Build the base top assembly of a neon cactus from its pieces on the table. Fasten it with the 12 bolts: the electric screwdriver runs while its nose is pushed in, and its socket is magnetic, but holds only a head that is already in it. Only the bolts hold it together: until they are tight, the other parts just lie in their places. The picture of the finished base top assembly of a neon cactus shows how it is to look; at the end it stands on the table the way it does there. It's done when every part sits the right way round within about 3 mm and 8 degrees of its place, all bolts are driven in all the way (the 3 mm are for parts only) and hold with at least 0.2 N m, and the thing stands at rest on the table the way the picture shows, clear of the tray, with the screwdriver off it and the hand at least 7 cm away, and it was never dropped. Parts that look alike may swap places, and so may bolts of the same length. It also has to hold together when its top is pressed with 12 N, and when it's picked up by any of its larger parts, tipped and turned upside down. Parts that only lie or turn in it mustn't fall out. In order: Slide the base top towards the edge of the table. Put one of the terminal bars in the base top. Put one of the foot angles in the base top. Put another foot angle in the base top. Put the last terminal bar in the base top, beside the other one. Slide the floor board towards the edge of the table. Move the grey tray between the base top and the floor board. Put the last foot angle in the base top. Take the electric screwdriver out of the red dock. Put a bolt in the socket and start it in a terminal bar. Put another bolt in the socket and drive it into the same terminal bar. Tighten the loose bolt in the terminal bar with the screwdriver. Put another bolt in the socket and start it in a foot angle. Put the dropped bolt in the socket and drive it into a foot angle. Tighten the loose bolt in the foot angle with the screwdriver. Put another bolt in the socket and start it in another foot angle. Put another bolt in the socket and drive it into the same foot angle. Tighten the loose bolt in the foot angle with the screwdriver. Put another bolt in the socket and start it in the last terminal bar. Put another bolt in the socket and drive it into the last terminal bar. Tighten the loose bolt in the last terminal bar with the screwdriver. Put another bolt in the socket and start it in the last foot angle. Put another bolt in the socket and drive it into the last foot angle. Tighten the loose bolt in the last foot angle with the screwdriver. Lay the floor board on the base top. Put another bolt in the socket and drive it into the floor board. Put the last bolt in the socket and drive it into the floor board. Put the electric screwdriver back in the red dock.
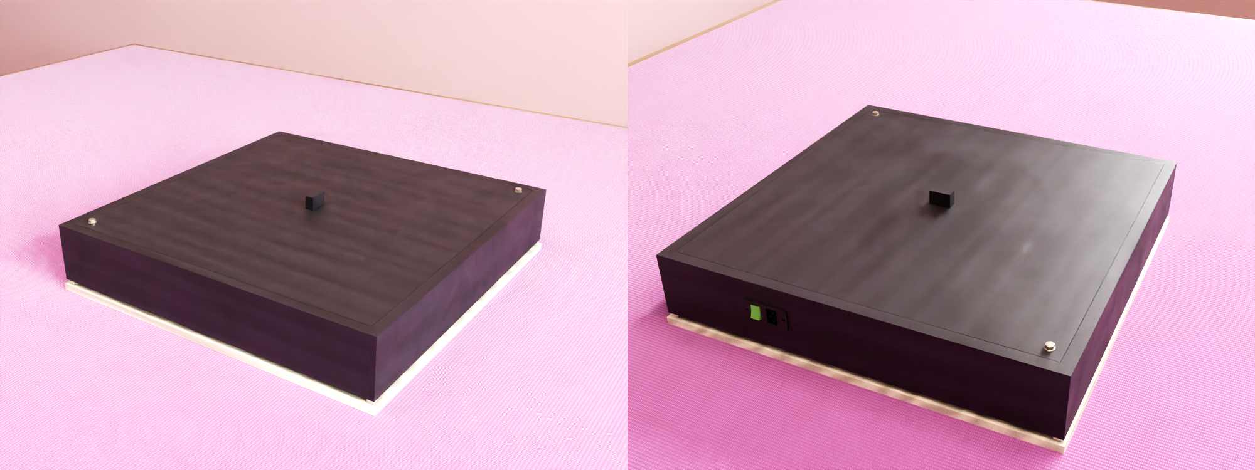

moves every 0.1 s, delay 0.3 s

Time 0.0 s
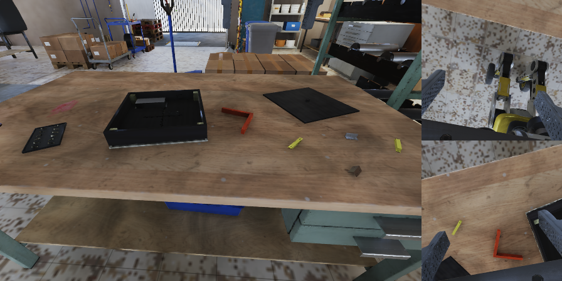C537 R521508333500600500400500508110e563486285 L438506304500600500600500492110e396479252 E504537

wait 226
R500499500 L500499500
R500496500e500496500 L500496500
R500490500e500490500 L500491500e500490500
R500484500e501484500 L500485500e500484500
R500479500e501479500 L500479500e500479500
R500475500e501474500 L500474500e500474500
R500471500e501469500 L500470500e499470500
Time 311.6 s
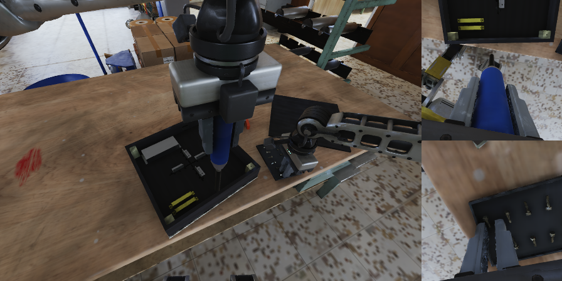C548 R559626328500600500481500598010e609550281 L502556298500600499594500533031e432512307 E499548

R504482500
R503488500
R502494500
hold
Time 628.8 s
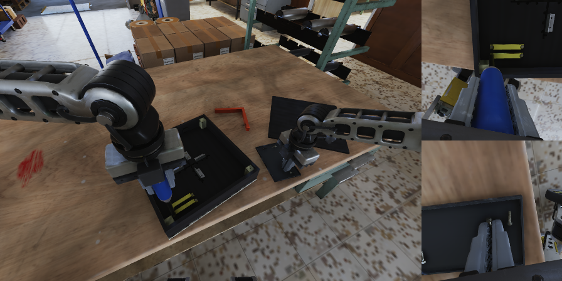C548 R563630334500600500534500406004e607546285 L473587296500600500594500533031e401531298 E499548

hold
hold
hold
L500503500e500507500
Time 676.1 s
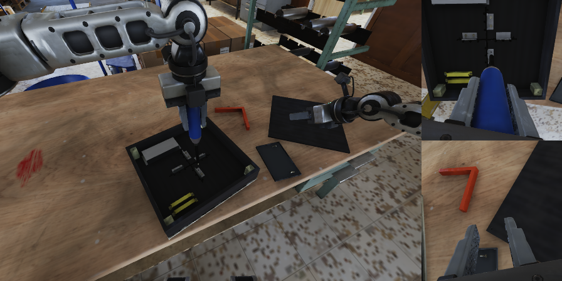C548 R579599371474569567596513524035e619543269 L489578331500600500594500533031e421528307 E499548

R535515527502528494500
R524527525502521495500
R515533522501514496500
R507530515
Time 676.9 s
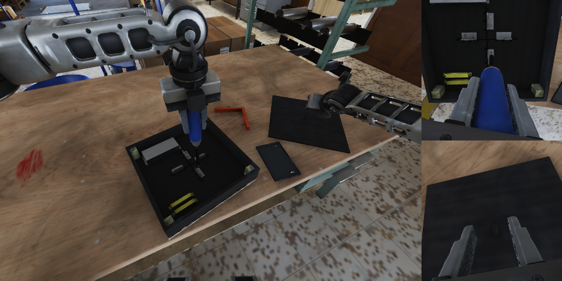C548 R602612391522568570596500470040e604553285 L489578331500600500594500533031e421528307 E499548

R500501500
hold
hold
hold
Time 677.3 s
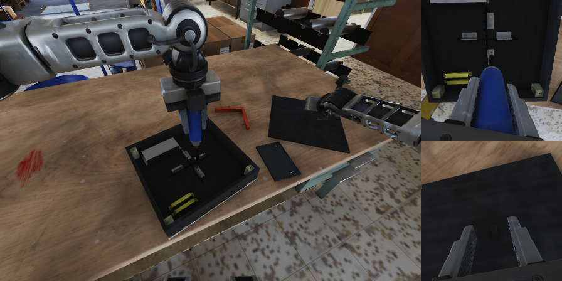C548 R602613391522568570595500470040e604554286 L489578331500600500594500533031e421528307 E499548

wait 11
L500501500
L499504500
L499508500
L499511500
L499510500
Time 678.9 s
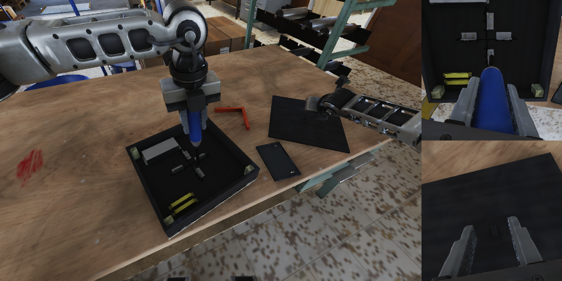C548 R602613391522568570595500470040e603554286 L489579331500600500594500533031e421528307 E499548

L499507500
hold
L500502499
hold
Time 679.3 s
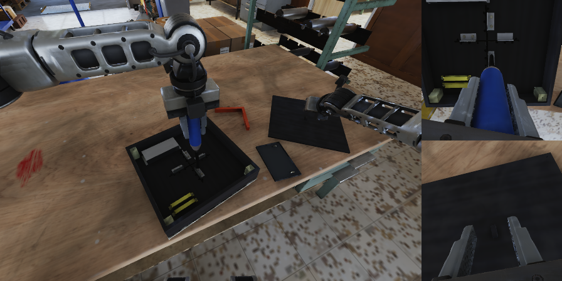C548 R602613391522568570595500470040e604554286 L489584331500600500594500533031e420531307 E499548

L501500500
hold
L501500501
L501501501
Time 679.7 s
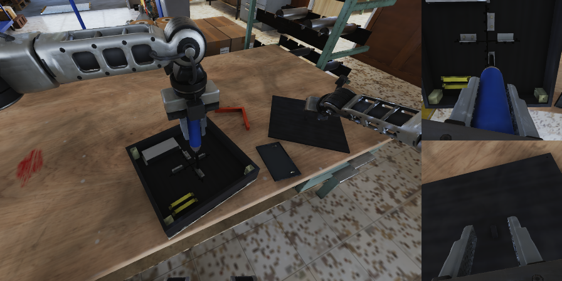C548 R602613391522568570595500470040e604554286 L489584331500600500594500533031e421531307 E499548

hold
L500501500
L500501500
L500501500
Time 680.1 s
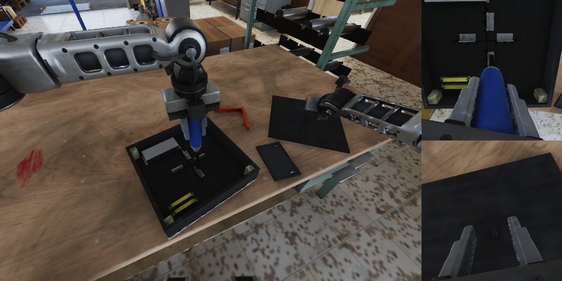C548 R602613391522568570595500470040e603554286 L489584331500600500594500533031e421531307 E499548

hold
hold
hold
hold
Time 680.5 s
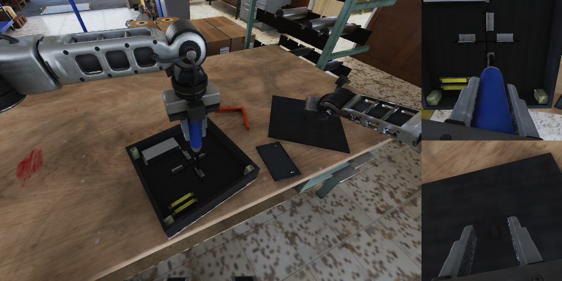C548 R602613391522568570595500470040e604554286 L489585331500600500594500533031e421531307 E499548

L500500500
L500502500
L500505500
L500506500
L500507500
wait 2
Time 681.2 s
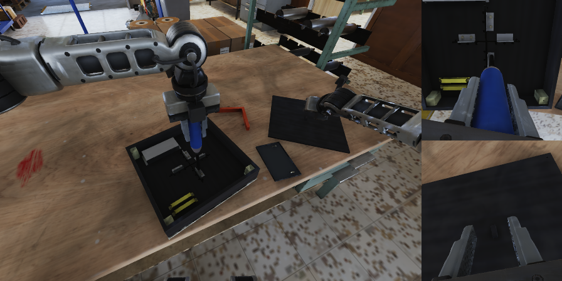C548 R602613392522568570595500470040e604554286 L489586331500600500594500533031e421532307 E499548

L500504500
hold
hold
L500505500
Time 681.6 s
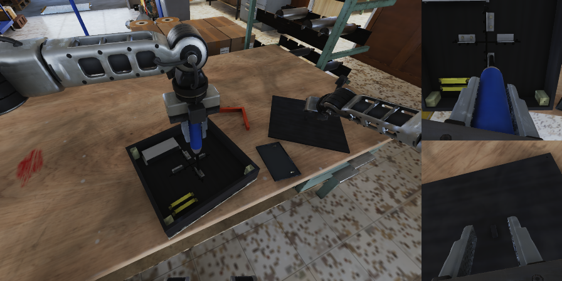C548 R602613391522568570595500470040e604554286 L489587331500600500594500533031e421532307 E499548

L500506500
hold
hold
L500506500
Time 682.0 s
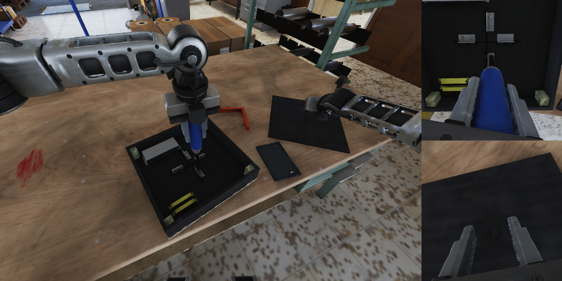C548 R602613392522568570595500470040e603554286 L489587331500600500594500533031e421532307 E499548

hold
hold
hold
L500506500
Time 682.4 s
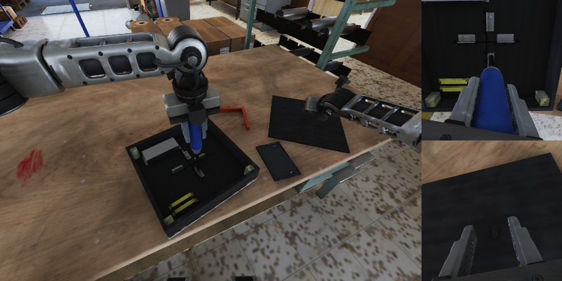C548 R602613392522568570595500470040e603554286 L489587331500600500594500533031e421532307 E499548

hold
L500506500
hold
L500507500
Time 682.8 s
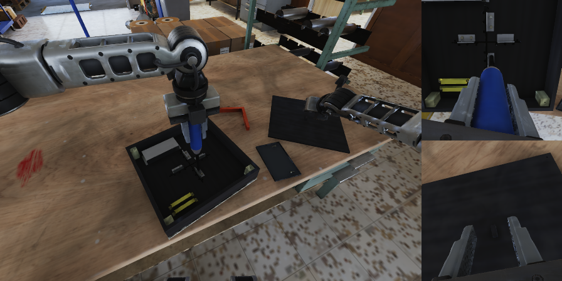C548 R602613392522568570595500470040e603554286 L489587331500600500594500533031e421532307 E499548

hold
hold
hold
hold
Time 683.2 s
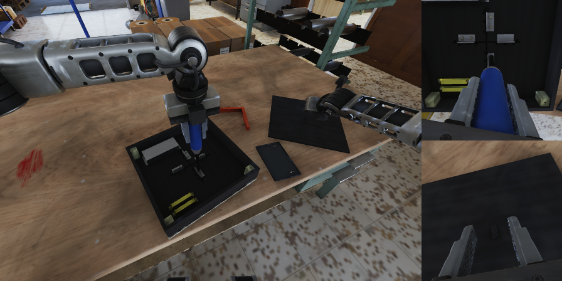C548 R602613392522568570595500470040e603554286 L489587331500600500594500533031e421533307 E499548

hold
hold
hold
L500507500
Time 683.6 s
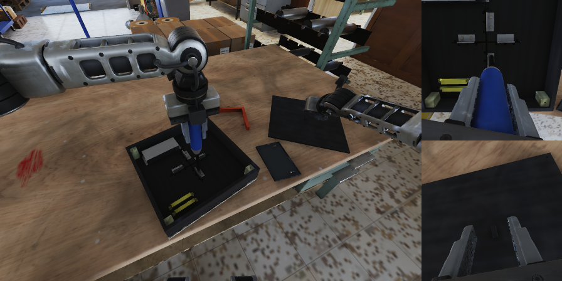C548 R602613392522568570595500470040e603554286 L489588331500600500594500533031e421533307 E499548

hold
hold
hold
hold
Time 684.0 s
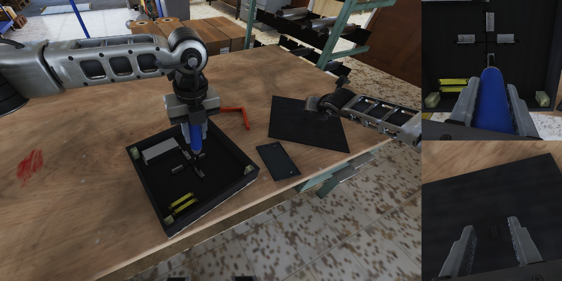C548 R602613392522568570595500470040e603554286 L489588331500600500594500533031e421533307 E499548

hold
hold
L500507500
hold
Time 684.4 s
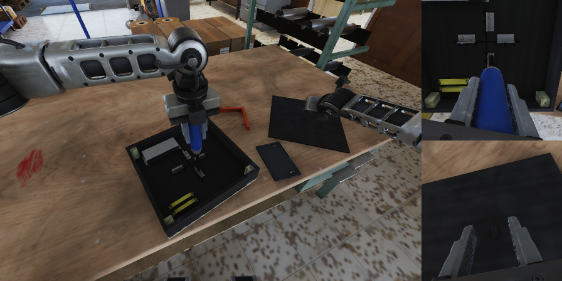C548 R602613392522568570595500470040e603554286 L489588331500600500594500533031e421533307 E499548

hold
hold
hold
hold
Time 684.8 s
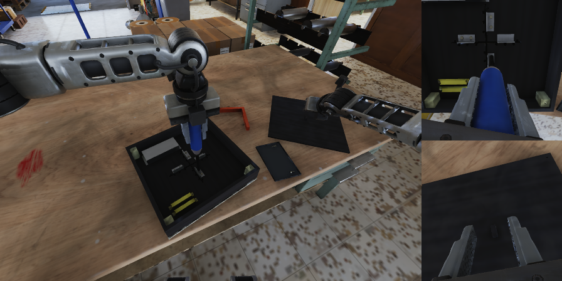C548 R602613392522568570595500470040e603554286 L489588331500600500594500533031e421533307 E499548

hold
L500507500
hold
hold
